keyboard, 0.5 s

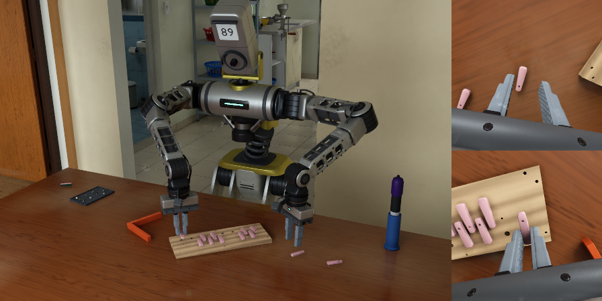R -157 776 1471, 1 100 0, -96 1 -28, 12. L 189 774 1399, -4 100 2, -47 -3 88, 36. Base. Camera 829, -1 33 94, 100 2 0

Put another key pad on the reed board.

R> x2 L> d4 f1 s2 k1 q1 l1
